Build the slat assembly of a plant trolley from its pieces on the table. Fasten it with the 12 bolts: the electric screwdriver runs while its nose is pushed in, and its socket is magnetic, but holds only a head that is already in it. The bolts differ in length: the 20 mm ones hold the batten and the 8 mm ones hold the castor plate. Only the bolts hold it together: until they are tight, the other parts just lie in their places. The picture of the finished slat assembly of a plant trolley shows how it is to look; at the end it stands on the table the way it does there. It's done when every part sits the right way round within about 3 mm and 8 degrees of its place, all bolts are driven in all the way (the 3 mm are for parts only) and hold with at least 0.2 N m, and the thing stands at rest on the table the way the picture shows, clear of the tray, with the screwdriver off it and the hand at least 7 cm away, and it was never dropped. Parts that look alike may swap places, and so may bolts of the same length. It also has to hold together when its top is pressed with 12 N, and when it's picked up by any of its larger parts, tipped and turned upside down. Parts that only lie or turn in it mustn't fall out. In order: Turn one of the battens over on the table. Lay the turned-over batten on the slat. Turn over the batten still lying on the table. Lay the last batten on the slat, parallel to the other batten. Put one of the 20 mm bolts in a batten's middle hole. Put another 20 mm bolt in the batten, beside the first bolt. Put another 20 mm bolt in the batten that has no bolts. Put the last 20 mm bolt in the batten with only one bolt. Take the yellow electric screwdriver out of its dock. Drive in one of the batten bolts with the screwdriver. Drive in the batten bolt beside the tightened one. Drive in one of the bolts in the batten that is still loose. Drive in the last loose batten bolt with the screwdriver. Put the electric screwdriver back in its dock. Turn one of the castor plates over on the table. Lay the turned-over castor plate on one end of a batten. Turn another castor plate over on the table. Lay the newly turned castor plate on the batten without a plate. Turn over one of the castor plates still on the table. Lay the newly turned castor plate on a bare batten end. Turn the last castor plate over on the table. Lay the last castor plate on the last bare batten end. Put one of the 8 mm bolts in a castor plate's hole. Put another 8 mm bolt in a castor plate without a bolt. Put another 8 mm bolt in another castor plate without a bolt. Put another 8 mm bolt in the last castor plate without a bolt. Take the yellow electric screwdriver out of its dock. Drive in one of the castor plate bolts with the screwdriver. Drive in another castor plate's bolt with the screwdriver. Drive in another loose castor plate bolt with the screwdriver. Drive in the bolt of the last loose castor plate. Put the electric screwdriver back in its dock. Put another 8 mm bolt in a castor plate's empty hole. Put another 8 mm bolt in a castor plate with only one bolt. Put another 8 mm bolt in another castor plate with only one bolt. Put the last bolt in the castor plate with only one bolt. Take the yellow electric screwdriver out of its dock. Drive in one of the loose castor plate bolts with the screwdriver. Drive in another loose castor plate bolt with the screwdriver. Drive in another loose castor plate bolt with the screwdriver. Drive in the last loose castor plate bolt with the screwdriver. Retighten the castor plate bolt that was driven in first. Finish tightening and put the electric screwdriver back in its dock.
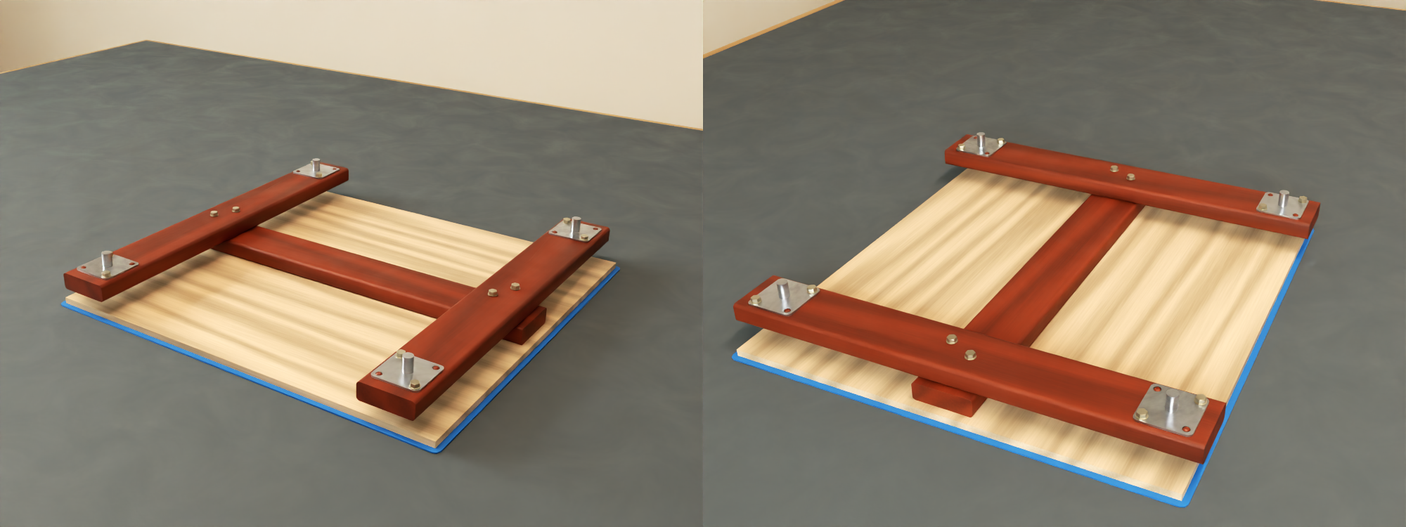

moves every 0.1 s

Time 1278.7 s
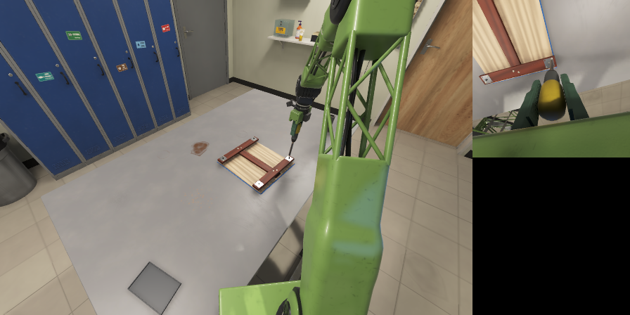C543 R576642448499600502571499570034e564500364 E495542

hold
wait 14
R500499501
R499500503
R498502503
R498504502
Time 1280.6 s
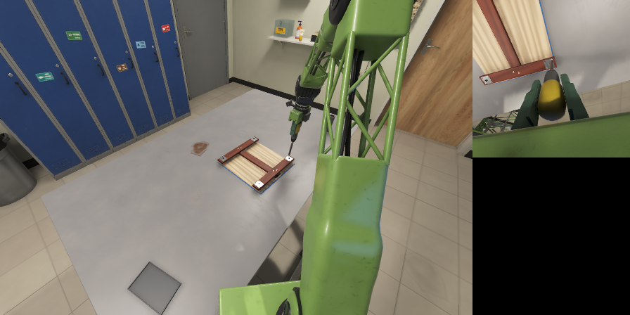C543 R575642449499600502571499570034e564501365 E495542

R500503501
hold
hold
hold
R500500500
hold
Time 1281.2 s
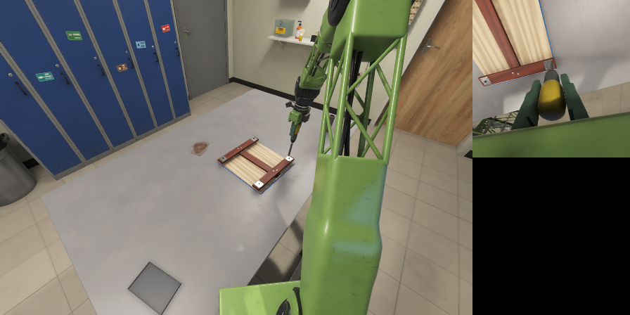C543 R575644449499600502571499570034e564502366 E495542

hold
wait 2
R499500499
R499501499
hold
hold
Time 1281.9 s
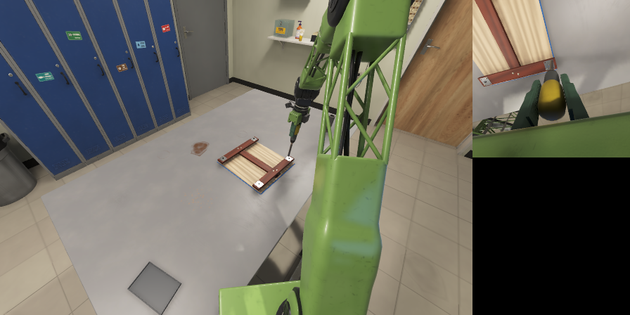C543 R575644449499600502571499570034e564502366 E495542

R500500500
hold
R500500500
R500500500
hold
R500500500
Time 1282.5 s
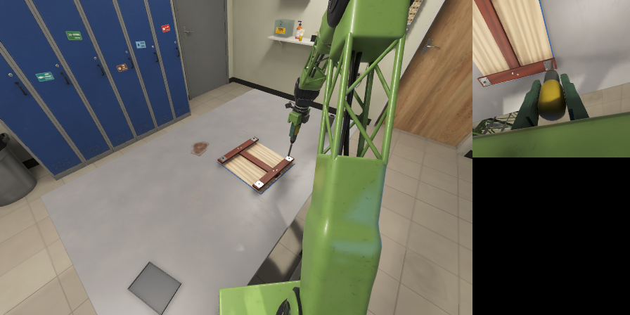C543 R575645449499600502571499570034e564502366 E495542

R500500500
R500501500
hold
hold
hold
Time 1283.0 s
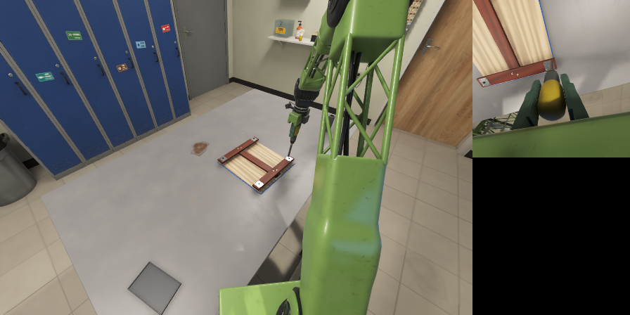C543 R575645449499600503571499570034e564502367 E495542

hold
hold
hold
hold
hold
